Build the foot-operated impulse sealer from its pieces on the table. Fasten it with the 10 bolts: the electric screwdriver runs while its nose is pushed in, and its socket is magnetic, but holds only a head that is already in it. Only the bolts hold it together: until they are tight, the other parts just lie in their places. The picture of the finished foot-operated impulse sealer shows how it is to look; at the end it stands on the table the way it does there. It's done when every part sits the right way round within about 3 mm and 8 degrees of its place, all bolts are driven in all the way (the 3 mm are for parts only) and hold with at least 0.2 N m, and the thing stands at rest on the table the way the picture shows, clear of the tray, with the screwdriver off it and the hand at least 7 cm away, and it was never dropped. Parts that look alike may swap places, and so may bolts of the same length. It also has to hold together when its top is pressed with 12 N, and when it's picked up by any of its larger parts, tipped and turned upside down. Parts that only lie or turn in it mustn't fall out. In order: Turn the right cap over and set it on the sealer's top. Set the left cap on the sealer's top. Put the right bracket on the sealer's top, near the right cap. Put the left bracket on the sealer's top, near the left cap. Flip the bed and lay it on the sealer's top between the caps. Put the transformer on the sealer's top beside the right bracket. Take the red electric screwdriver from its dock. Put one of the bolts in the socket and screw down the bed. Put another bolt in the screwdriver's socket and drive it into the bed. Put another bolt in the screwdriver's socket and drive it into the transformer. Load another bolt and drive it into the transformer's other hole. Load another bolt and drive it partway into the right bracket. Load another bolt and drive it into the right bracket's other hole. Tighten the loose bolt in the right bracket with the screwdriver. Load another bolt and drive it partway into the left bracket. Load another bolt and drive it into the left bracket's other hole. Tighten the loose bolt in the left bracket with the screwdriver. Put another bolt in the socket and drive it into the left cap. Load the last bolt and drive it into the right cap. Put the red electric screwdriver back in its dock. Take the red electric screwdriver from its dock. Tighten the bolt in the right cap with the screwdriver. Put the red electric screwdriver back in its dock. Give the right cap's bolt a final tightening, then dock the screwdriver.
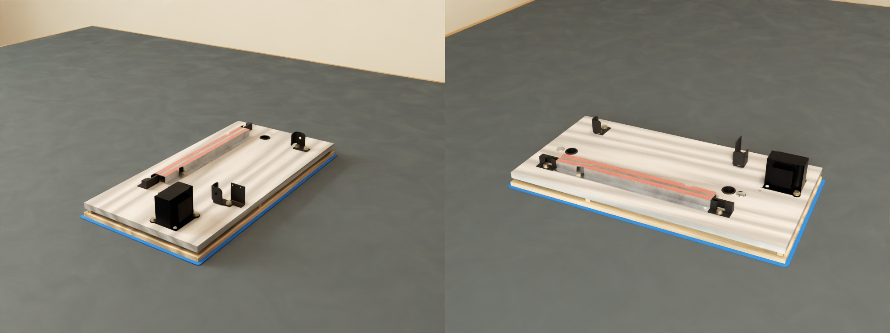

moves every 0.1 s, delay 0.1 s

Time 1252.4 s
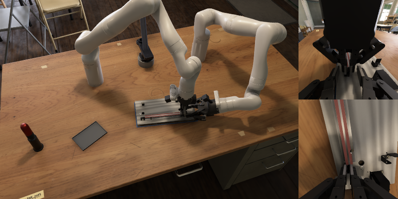C551 R542769450498600502502498600006e497638489 L545768451405530506505498600043e630670481

L501500500503499498500
L500500500502499499500
L500500500
hold
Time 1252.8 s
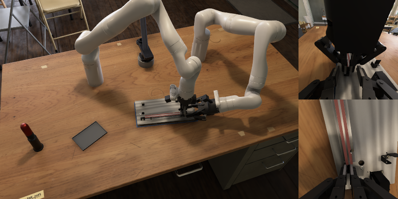C551 R542769450498600502502498600006e497638489 L545767451406532506504493600044e629667481

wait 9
L499500500
hold
L498500500
L497501500
L496501500
L496501501
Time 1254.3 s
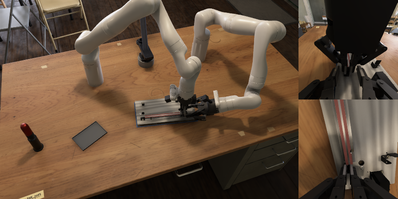C551 R542769450498600502502498600006e497638489 L545768451406532505503493600044e629668481

L495501501e494498497
L494502501
R500500500 L500500500
hold
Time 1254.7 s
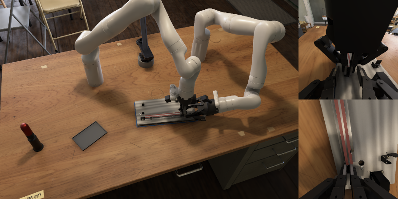C551 R542769450498600502502498600006e497638489 L545768451406532505503493600043e628667480

hold
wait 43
L499500501
L499500501500500499460
L499500501500500500460
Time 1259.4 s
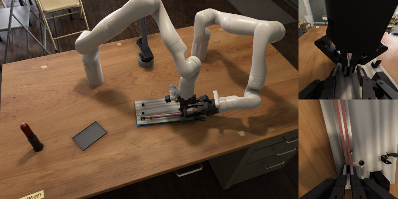C551 R542769450498600502502498600006e497638489 L545768451406532505503493600043e628667480

L499500500500500500460
L499500500
hold
hold
hold
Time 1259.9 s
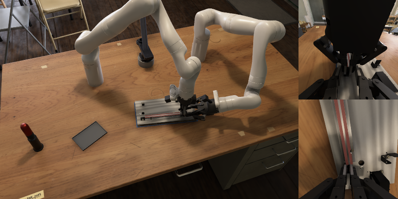C551 R542769450498600503502497600006e496638488 L545768451406533505504494600032e628667480

hold
hold
hold
hold
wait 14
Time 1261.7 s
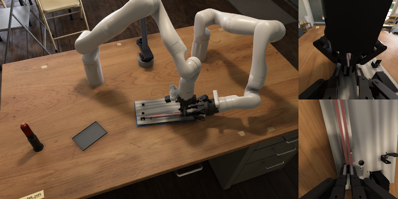C551 R542769450498600503502497600006e496638488 L545768451406533505503494600032e628667480

hold
hold
hold
hold
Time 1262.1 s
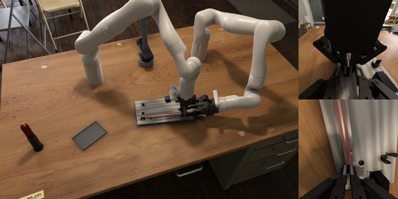C551 R542769450498600503502497600006e496638488 L545768451406533505504494600032e628667480

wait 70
R500501500
R501502500 L499500500
R501503500
hold
hold
R501503500498499500500 L499500500502499500500
R501503500498498500500 L499500500502498500500
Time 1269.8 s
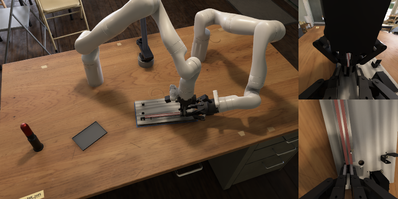C551 R542769450498600504502496600006e496638488 L545768451406533505504495600032e628667480

R500503500498497500500
R500503500498496500500 L499500500502498500500
R500503500498496500500 L499500500502497500500
R500503500498495500500
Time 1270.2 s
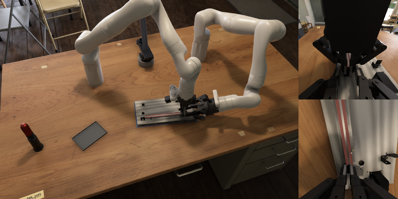C551 R542769450498600503500497600006e496638487 L545768451406533503502495600032e628667481

L499500500502498500500
R500503500498495500500 L499500500502498500500
R500503500498494500500 L499500500502498500500
L499500500502498500500
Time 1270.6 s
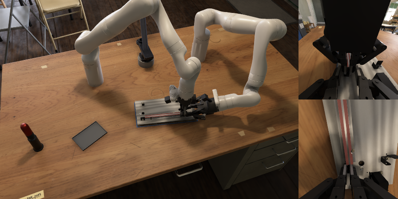C551 R542769450498600503497497600006e496638487 L545768451406533501499495600032e629666482

R500503500498495500500 L499500500502498501500
R500503500498494500500
R500503500498494500500 L499500500502498501500
hold
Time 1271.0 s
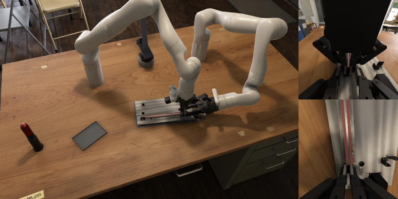C551 R542769450498600503494497600006e496638487 L545768451406533498496495600032e630665483

hold
R500503500498496500500
hold
hold
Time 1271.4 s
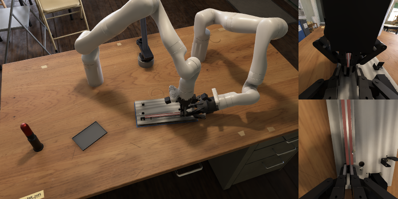C551 R542769450498600503493497600006e496638487 L545768451406533497495495600032e631665483

hold
hold
hold
hold
hold
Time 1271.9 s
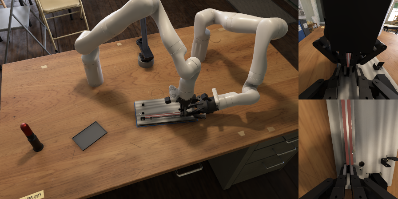C551 R542769450498600503493497600006e496638487 L545768451406533497495495600032e631665483

hold
hold
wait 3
L499500499502500500500
hold
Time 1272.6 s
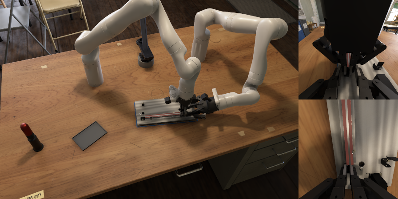C551 R542769450498600503493497600006e496637487 L545768451406533497495495600032e631666483

hold
hold
hold
hold
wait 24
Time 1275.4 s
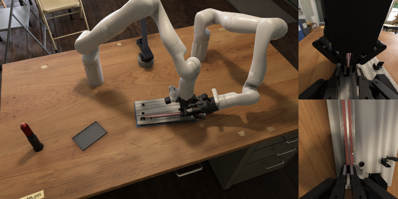C551 R542769450498600503492496600006e496637487 L545768451406533498496495600032e630665483

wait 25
R500503500
hold
hold
hold
R500503500498495501500 L499499500502498501500
hold
R500502500498494500500 L499500500502497500500
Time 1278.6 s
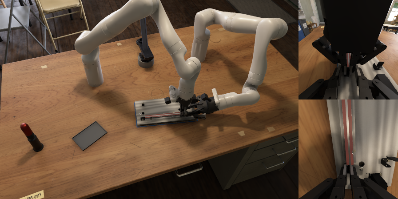C551 R542769450498600503492496600006e496638486 L545768451406533497495495600032e631665483

R500502500498495500500
R500502500498496500500 L499500499502498501500
hold
R500502500498497500500
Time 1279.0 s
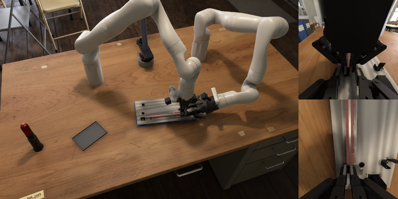C551 R541769450498600503488496599006e496638486 L544768452406533494492495600032e632665484

hold
hold
hold
hold
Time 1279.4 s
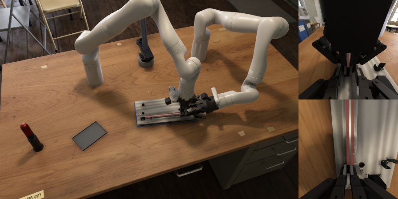C551 R541769450498600503488496599006e496638486 L544768452406533493491495599032e632665484

hold
hold
hold
hold
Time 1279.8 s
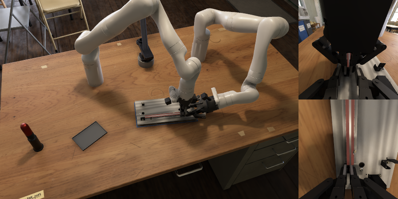C551 R541769450498600504488496599006e496638486 L544768452406533493491495599032e632665484

hold
hold
hold
hold
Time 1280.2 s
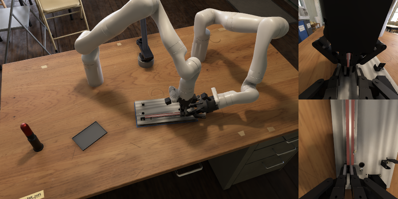C551 R541769450498600504488496599006e496638486 L544768452406533493491495599032e632665484

hold
hold
hold
hold
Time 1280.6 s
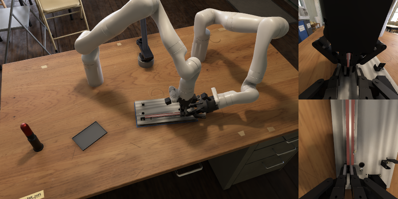C551 R541769450498600504487496599006e496638486 L544768452406533493491495599032e632665484

hold
hold
hold
hold
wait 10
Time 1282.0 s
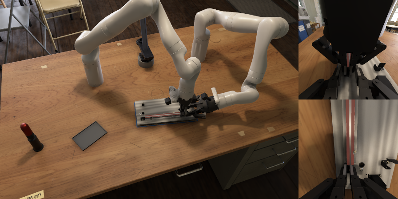C551 R541769450498600503487496599006e495638486 L544768452406533494491495599032e632665484

hold
hold
hold
hold
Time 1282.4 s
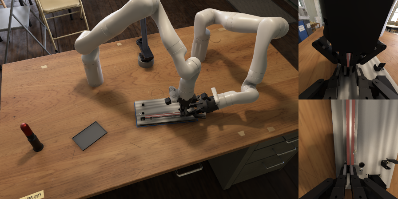C551 R541769450498600503487496599006e495638486 L544768452406533494491495599032e632665484

hold
hold
hold
hold
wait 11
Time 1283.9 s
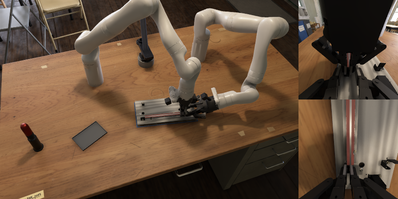C551 R541769450498600503487496599006e495638486 L544768452406533494492495600032e632665484

hold
hold
hold
hold
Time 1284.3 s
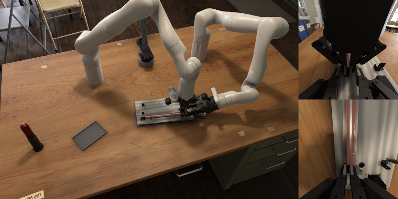C551 R541769450498600504487496599006e495638486 L544768452406533494491495599032e632665484

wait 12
L500499499
hold
hold
hold
hold
hold
hold
hold
hold
R500501500
R500500500498501500500 L500499499502500500515
R500499500498502500500 L500499499502500500507
hold
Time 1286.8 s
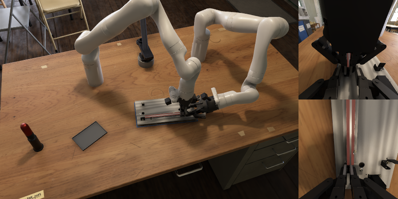C551 R541769450498600504487496599006e495638486 L544768452406533494492495600032e632665484

hold
hold
hold
hold
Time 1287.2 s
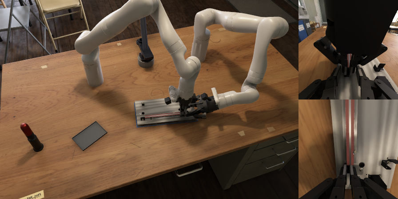C551 R541769450498600502488498599006e496637487 L544768451406533494492493599038e632665484

hold
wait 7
L499500500
hold
hold
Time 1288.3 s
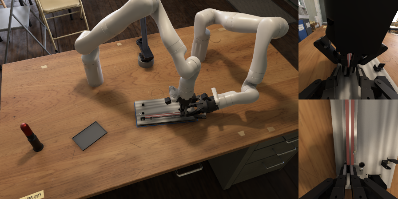C551 R541769450498600502488498599006e496637487 L544768451406533494491493599038e631665484

hold
L500500500
L501499500
L503498499500501500500
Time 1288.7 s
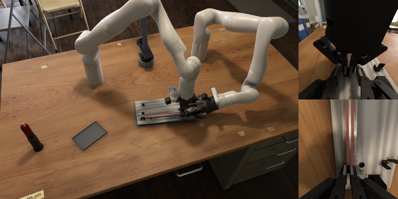C551 R541769450498600502488498599006e496637487 L544768452406533494492493599039e631665484

R500499500500500500514 L505497499500502500500
R500499500500500500509 L506497500500503500500
L507497500500503500500
L511495499
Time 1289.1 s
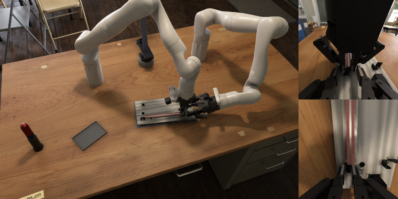C551 R542769450498600502488498599014e495637487 L546767452406533497495493600040e631664484

L513494500500501500500
L514492500
L514493501
L513493501
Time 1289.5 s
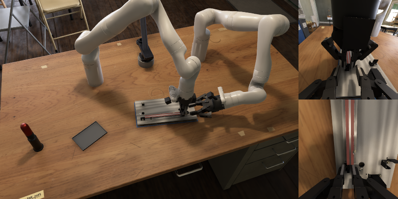C551 R541769450498600502488498599015e495637487 L552764451406533499496493600039e632663485

L510495500
R500498500 L506496500
R500496500 L504497500
R499492500
